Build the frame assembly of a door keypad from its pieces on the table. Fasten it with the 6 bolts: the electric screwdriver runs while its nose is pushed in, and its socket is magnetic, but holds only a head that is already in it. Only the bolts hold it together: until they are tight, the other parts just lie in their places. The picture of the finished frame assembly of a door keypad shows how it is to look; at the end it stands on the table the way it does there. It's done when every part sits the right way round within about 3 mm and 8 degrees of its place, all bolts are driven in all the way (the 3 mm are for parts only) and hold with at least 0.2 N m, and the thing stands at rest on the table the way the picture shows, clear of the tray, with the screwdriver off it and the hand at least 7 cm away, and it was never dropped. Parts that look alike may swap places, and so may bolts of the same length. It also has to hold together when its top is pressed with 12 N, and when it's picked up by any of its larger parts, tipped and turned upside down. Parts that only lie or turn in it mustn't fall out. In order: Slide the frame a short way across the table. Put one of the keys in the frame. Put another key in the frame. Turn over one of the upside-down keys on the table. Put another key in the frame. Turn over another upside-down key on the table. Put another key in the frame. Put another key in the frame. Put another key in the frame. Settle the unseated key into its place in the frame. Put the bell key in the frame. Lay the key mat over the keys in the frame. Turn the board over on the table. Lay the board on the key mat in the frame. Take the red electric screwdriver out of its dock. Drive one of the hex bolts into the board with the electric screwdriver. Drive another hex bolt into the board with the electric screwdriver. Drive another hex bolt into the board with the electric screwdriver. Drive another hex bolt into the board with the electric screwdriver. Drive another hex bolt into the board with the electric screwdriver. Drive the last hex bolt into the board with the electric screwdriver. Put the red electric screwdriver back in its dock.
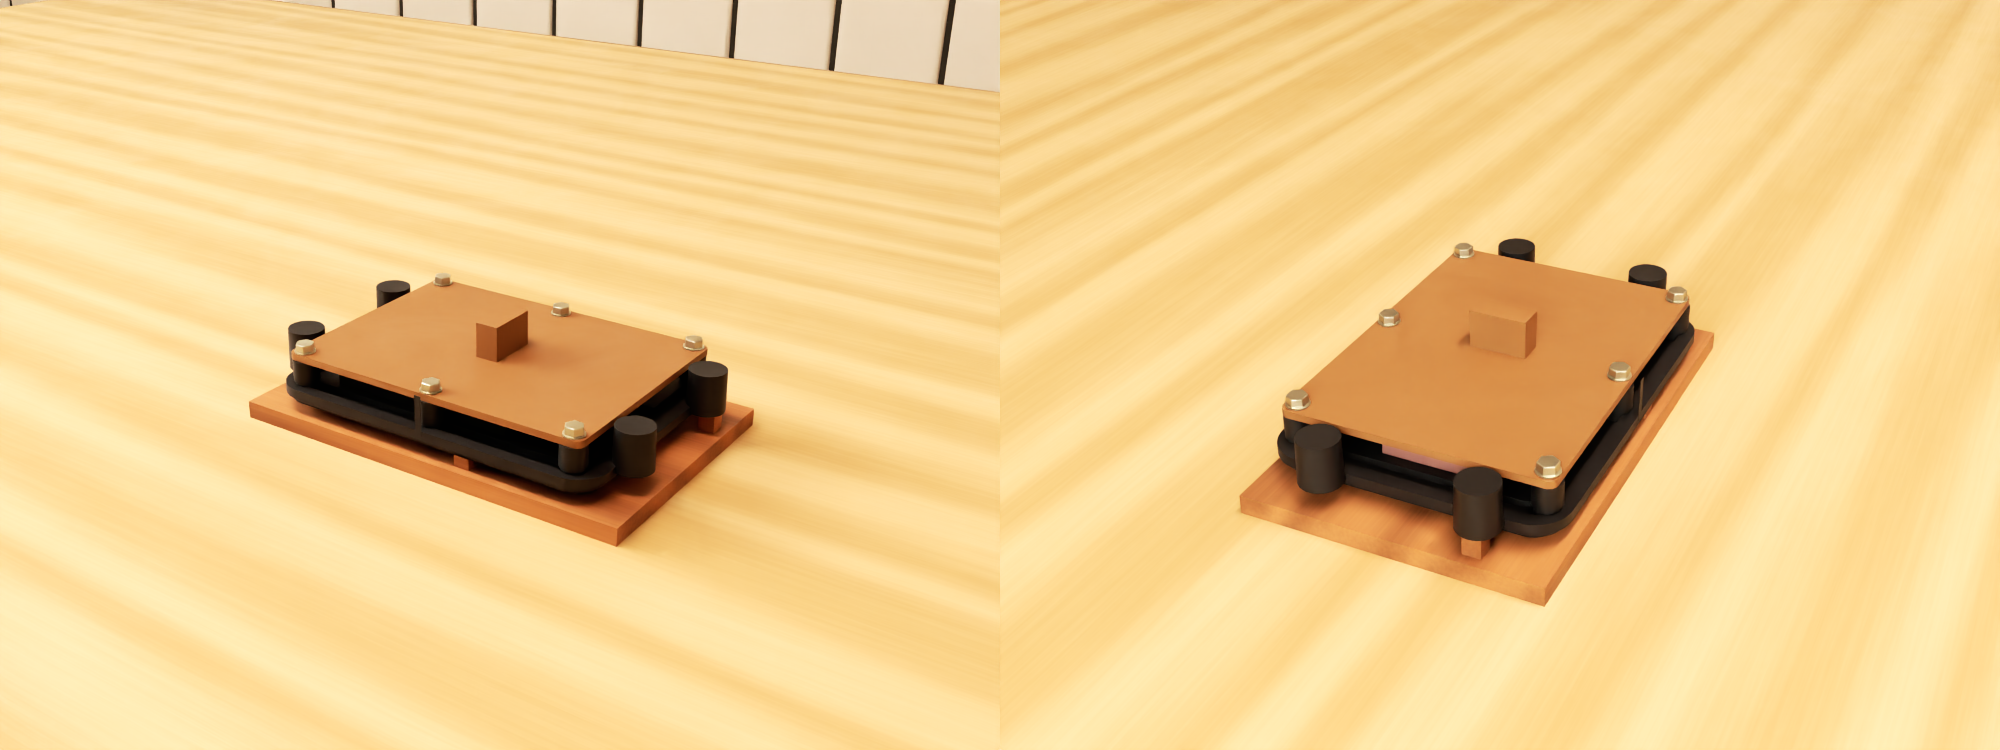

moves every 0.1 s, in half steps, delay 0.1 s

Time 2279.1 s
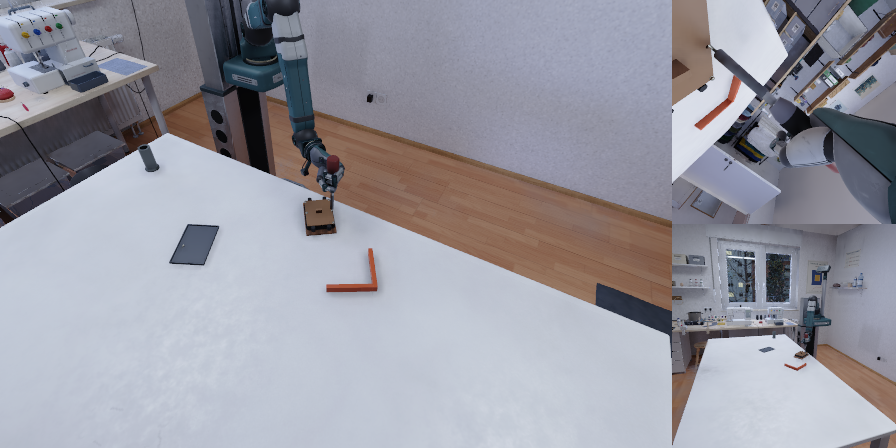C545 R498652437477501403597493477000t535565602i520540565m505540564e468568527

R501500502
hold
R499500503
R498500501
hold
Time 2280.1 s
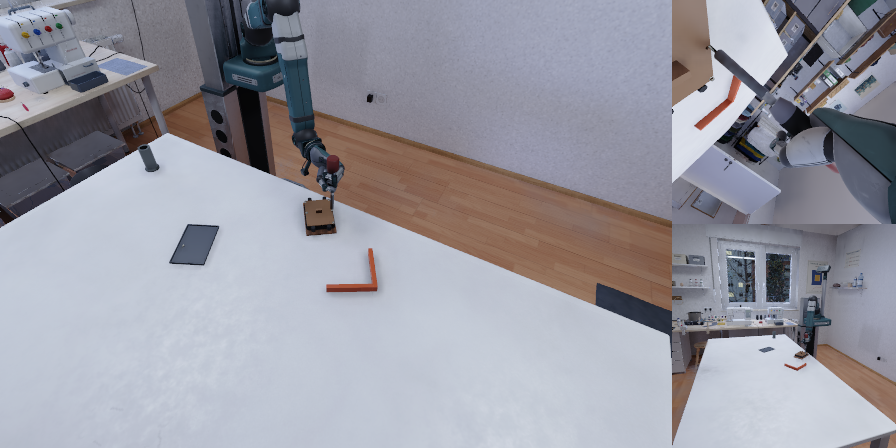C545 R498652437477501403597493477000t535565602i520540565m505540564e468568526

hold
Ri501509494
hold
hold
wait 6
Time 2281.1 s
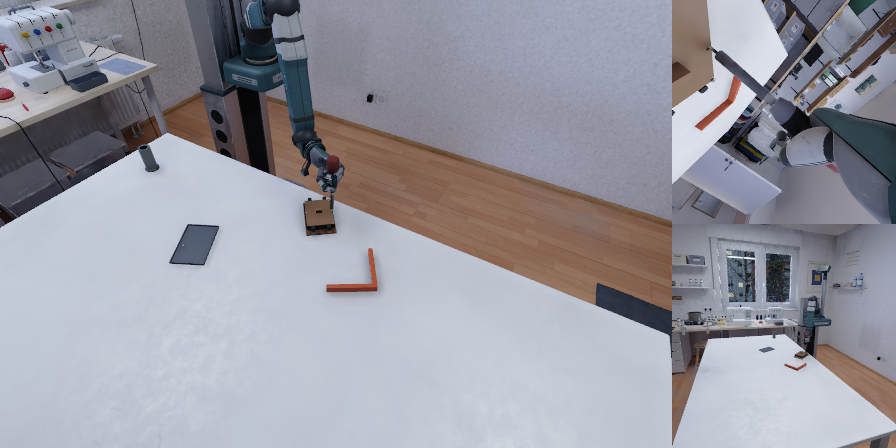C545 R498652437477501403597493477000t535565602i520540565m505540564e468568526

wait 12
Rm501506496
hold
hold
hold
hold
Rm500506496
hold
hold
R500500500
R500496500
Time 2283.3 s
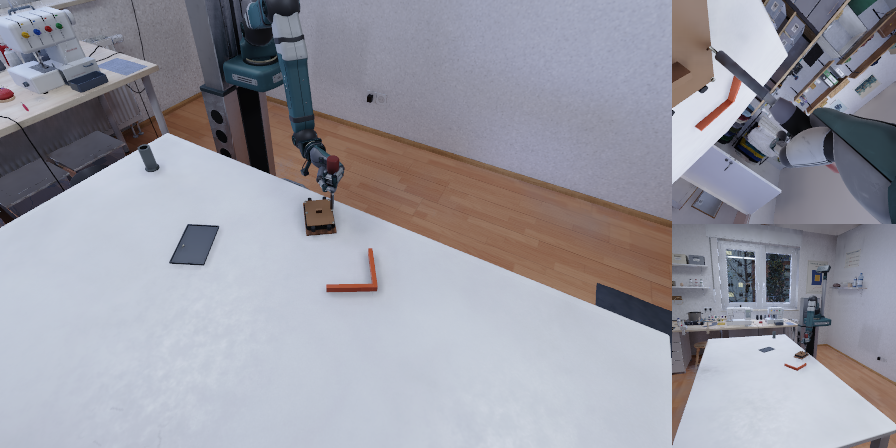C545 R498652437477501403597493477000t535565602i520540565m506540564e468568526

R500494500i501509493
R498492501m500506495
R498492501
hold
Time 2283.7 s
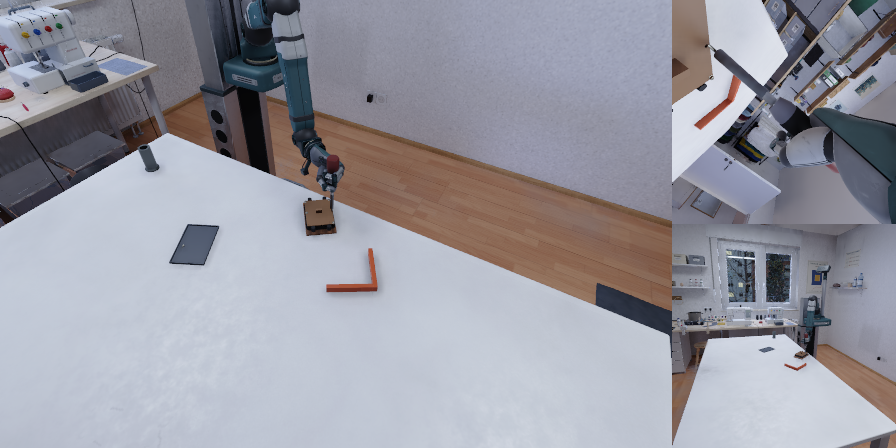C545 R498651437477501403597493477000t535565602i520540565m506540564e468567527

R500498500500500500500
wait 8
Ri502509494
hold
hold
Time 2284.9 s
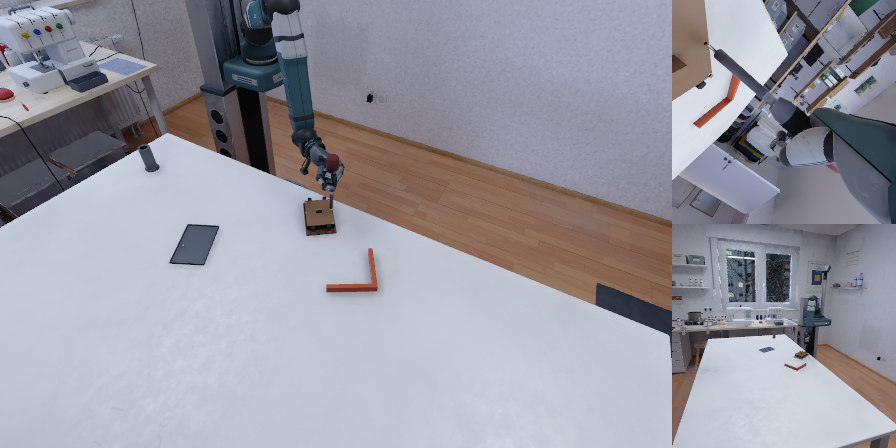C545 R497651437477500403597493477000t535565602i520540564m505540563e468567527

hold
Ri501509494
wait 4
Rm500507496
hold
hold
Ri501509494
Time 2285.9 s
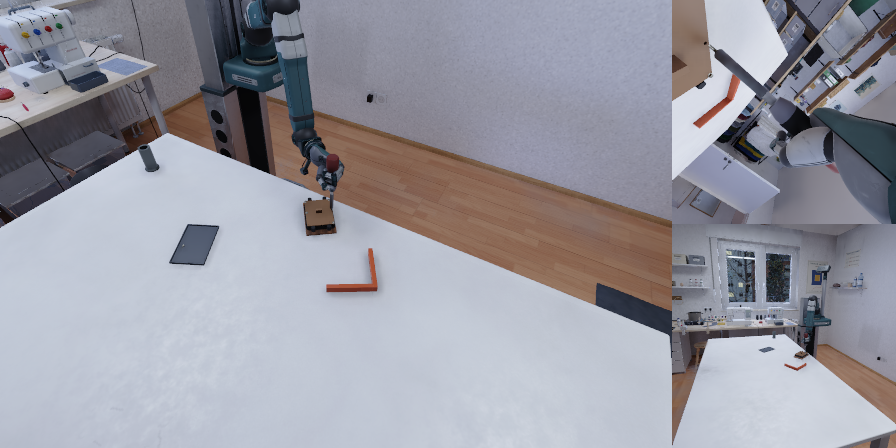C545 R497651437477500403597493477000t535565602i521540565m505540564e468567527

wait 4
R500500500
R500502500
R499502498
R501502497
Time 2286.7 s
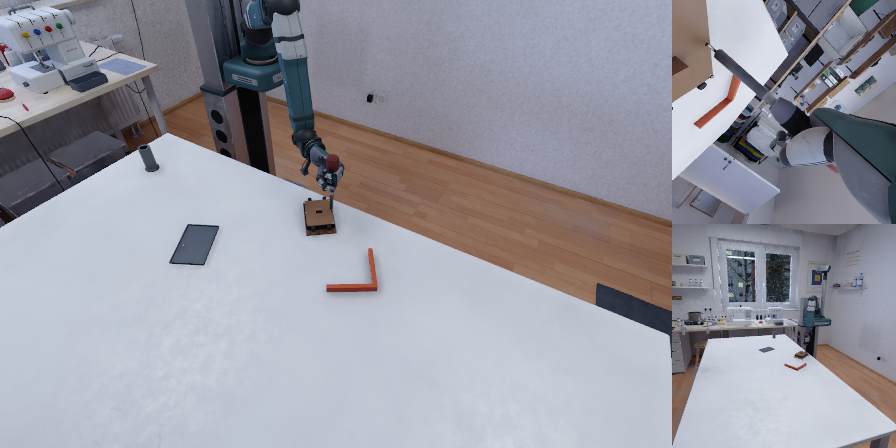C545 R497651437477500403597494477000t535565602i520540565m505540564e468567527

Rm500506495
R501500502
R499498504i500509494
hold
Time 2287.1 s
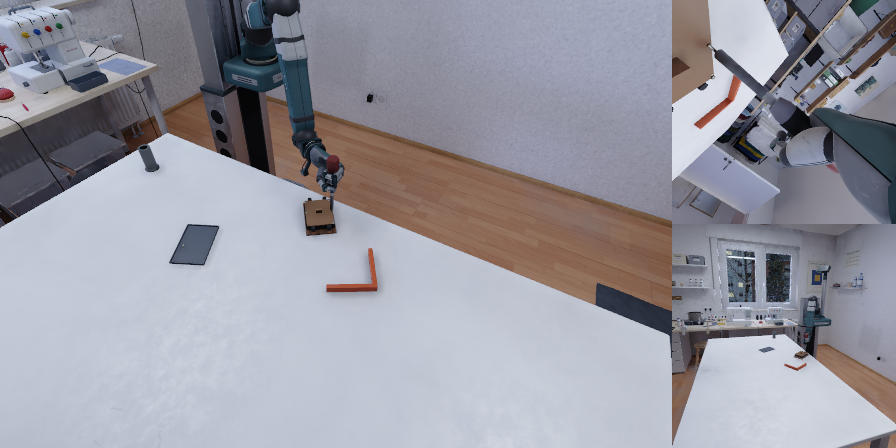C545 R498651437477500403597493477000t535565602i520540565m505540564e468568526

R499498503
R496498501
hold
Ri502509494
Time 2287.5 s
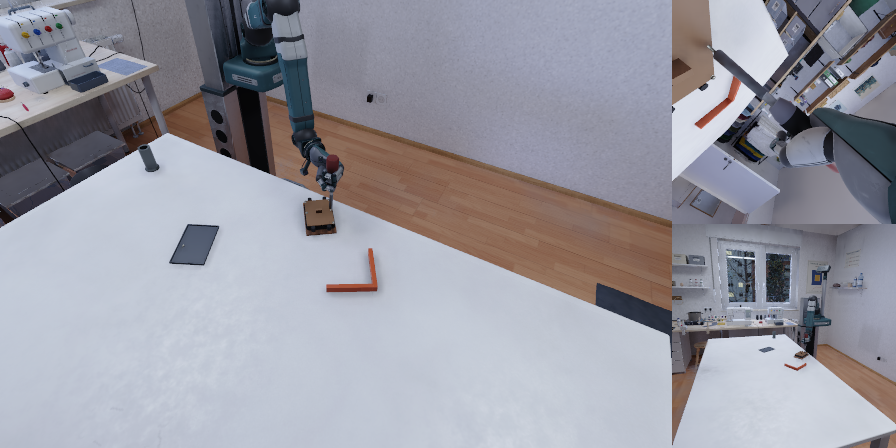C545 R497651437477500403597493477000t535565602i519540565m505540564e468567527

hold
R499500498
R501500497
R503500497
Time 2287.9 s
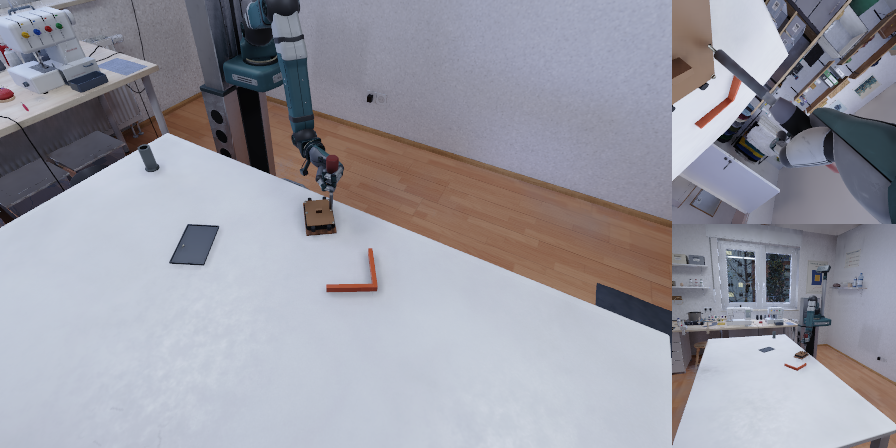C545 R497651437477500403597493477000t535565602i520540565m505540564e468567526

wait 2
R501500502
hold
R501500504
R499500504
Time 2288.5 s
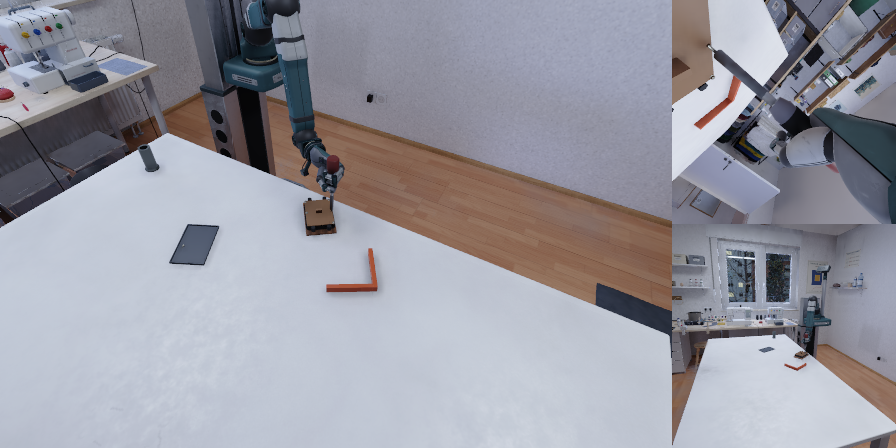C545 R498651437477500403597493477000t535565602i520540565m505540564e468568526

hold
R498500501
R498500501
R498500501
hold
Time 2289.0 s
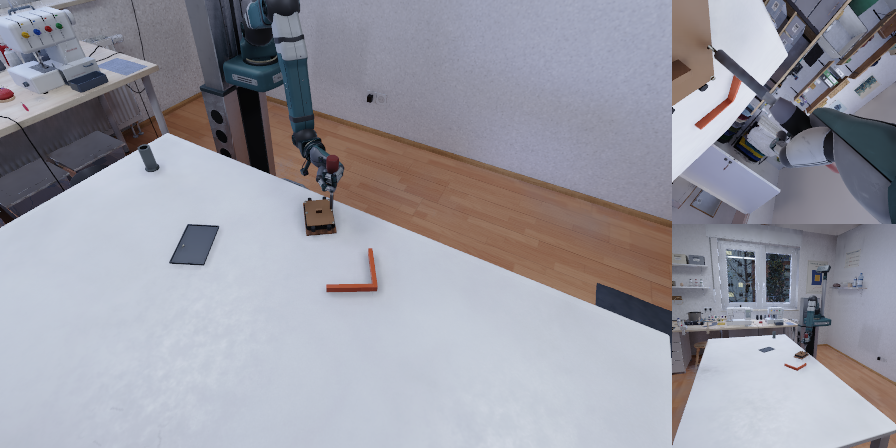C545 R497651437477500403597493477000t535565602i520540565m505540564e468567527

R499502498
R501502497
hold
hold
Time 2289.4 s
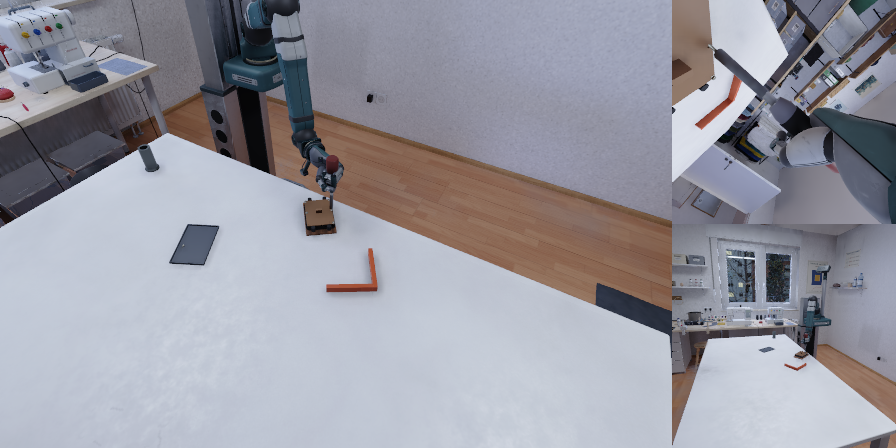C545 R497652437477501403597493477000t535565602i520540565m505540564e468568526

R503500501
hold
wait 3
R498502501
hold
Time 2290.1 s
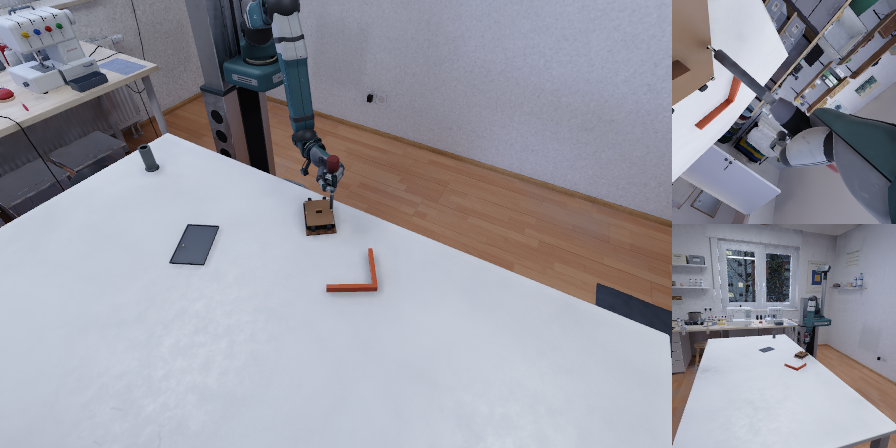C545 R498652437477501403597493477000t535565602i520540565m505540564e468567527

hold
R500504500
hold
R500504500
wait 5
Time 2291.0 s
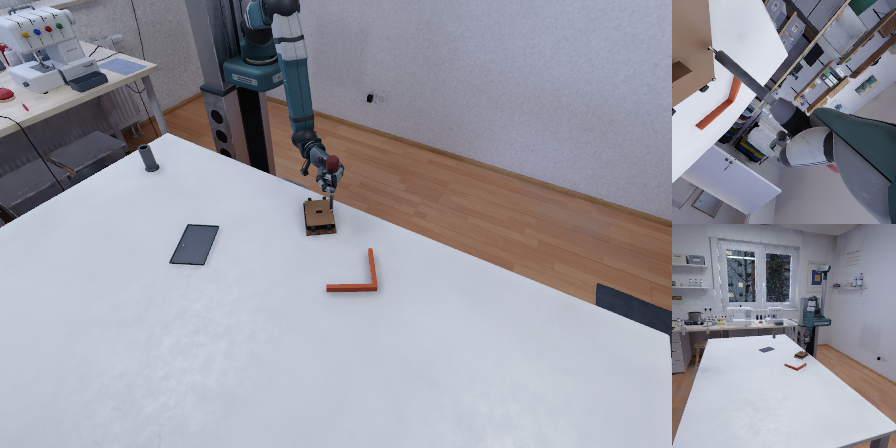C545 R497652437477501403597493477000t535565602i520540565m505540564e468568526

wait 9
Rm501506495
hold
hold
hold
R500504500
hold
hold
hold
hold
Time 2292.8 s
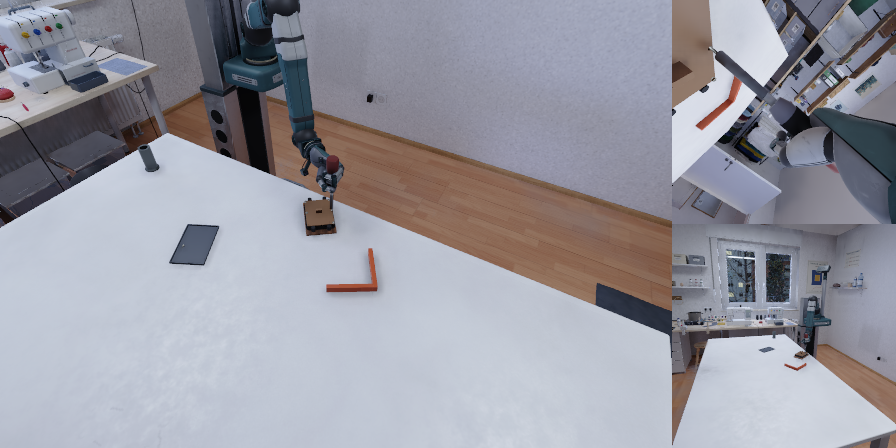C545 R497652437477501403597493477000t535565602i520540565m506540564e468568526

hold
Ri502509493m500506496
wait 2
R500502500
R501500497
R501500497i501509494
R502500499
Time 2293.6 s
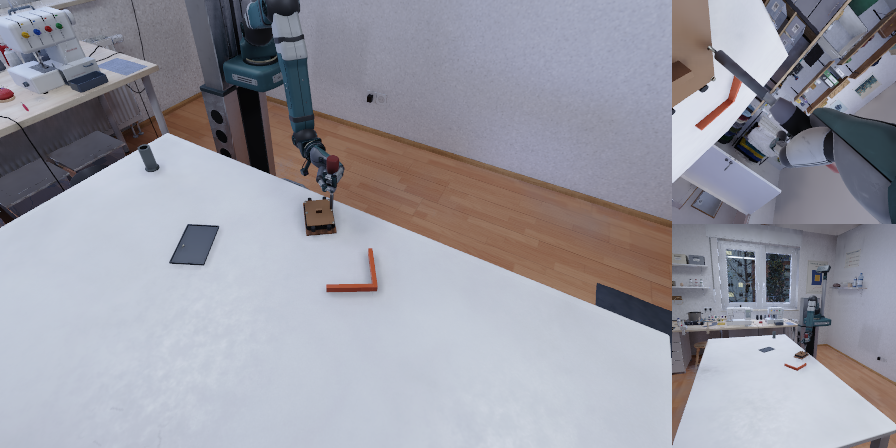C545 R498652437477501403597493477000t535565602i521540564m506540564e468568527

hold
R499502503
R497502503
Rm500506495
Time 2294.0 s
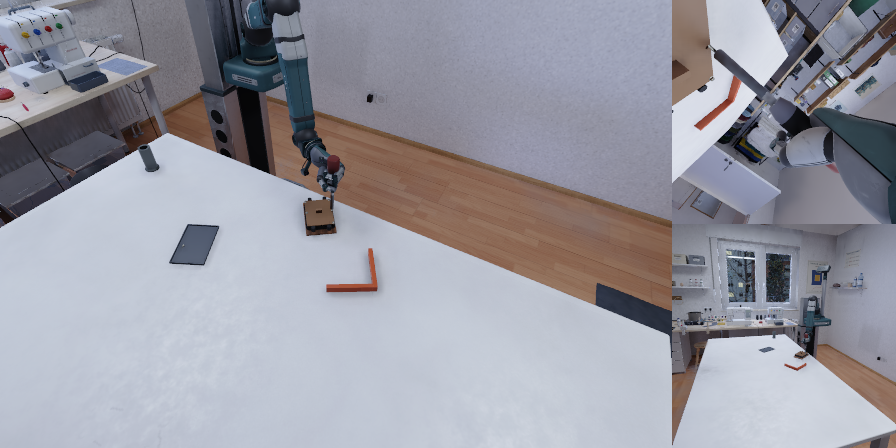C545 R498652437477501403597494477000t535565602i520540565m506540564e468567527

R497502499
R497502499
R497502499
hold
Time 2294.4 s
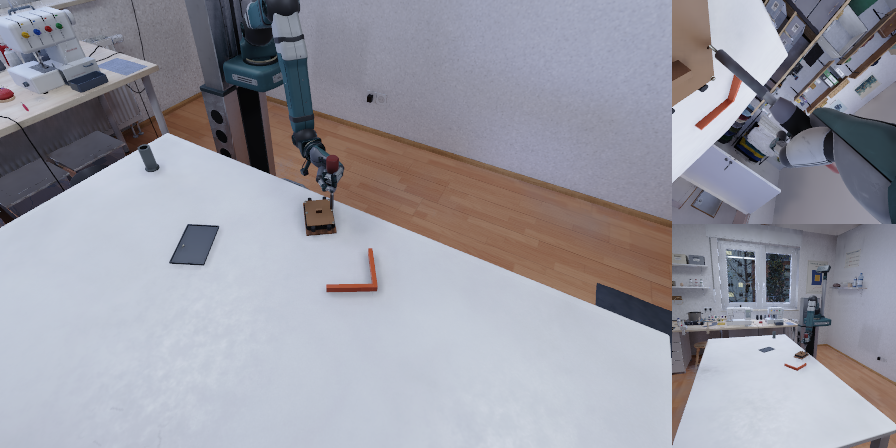C545 R497652437477501403597493477000t535565602i521540565m506540563e468567526

R499502498
R501502497
hold
R503502501
hold
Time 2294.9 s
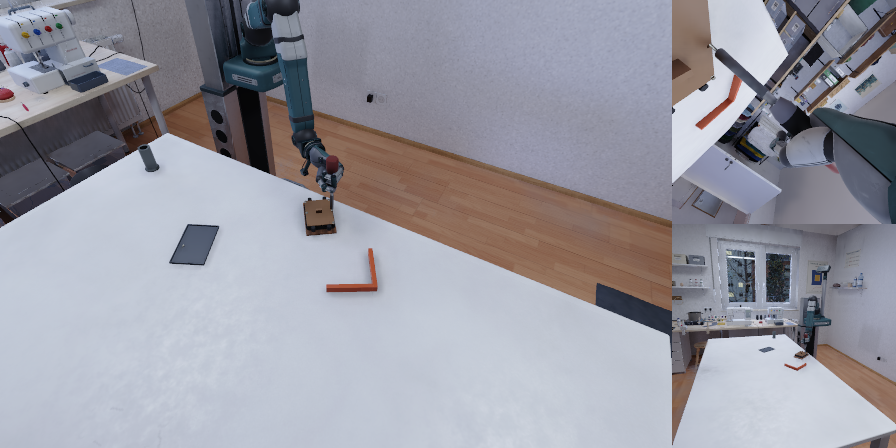C545 R497652437477501403597493477000t535565602i521540564m505540563e468568526

hold
hold
R501502502i501509494
hold
R498502501
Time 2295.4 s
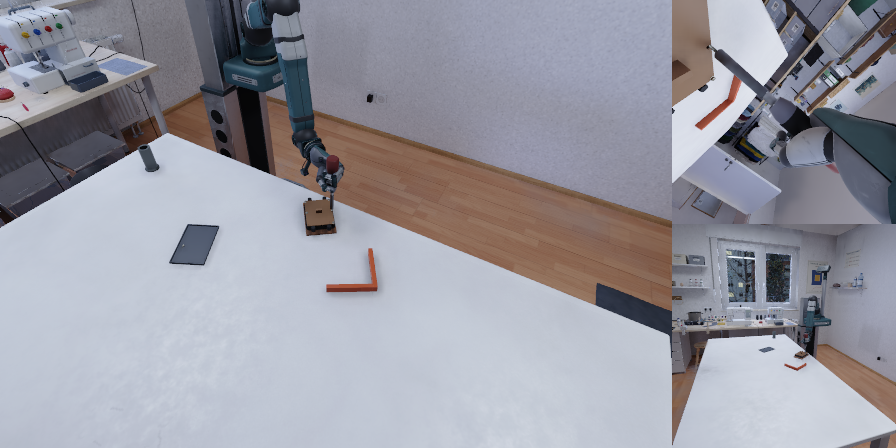C545 R498652437477501403597493477000t535565602i520540565m505540563e468567527

Rm500506496
hold
R500504500
hold
R502504499
hold
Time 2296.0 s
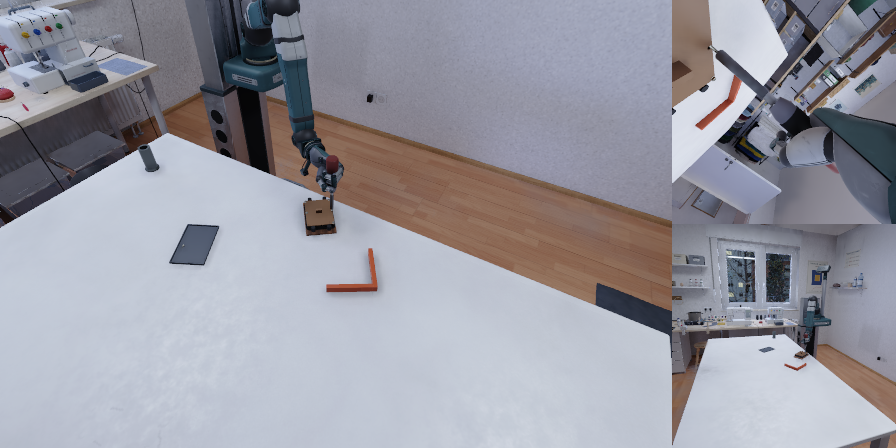C545 R497652437477501403597493477000t535565602i520540565m505540564e468568526

hold
hold
hold
hold
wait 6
